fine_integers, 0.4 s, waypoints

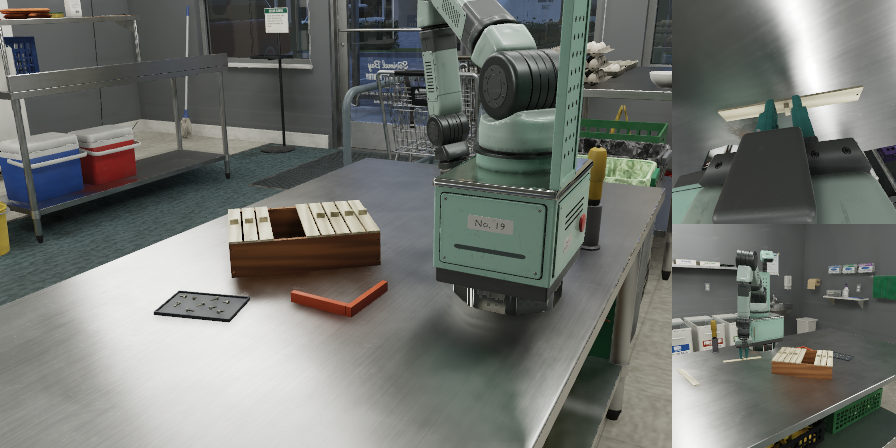R 178 -232 35, -21 5 -98, -26 -97 0, 24. Camera -332 1118 513, 51 -80 -31, -85 -53 -3
17817,-23222,3521,-30698,4034,3404,2380

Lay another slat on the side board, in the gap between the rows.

15519,-22675,4806,-31012,4052,1084,2380
